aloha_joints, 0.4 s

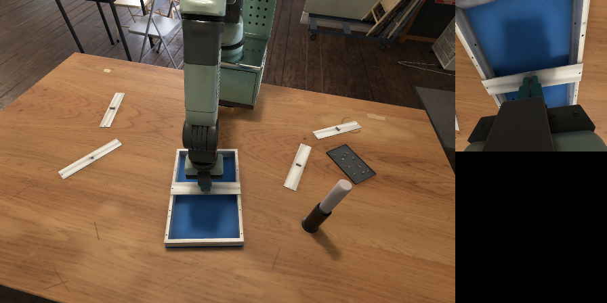R joints -9 53 -1 106 1 21 -7, 460 38 58, 0 0 -100, 25 -97 0, 7. Camera 777 154 651, -61 -11 -79, -22 97 4
[-0.155, 0.924, -0.011, 1.853, 0.022, 0.364, -0.120, 0.07]

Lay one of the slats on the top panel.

[-0.155, 0.934, -0.011, 1.849, 0.022, 0.358, -0.120, 0.00]
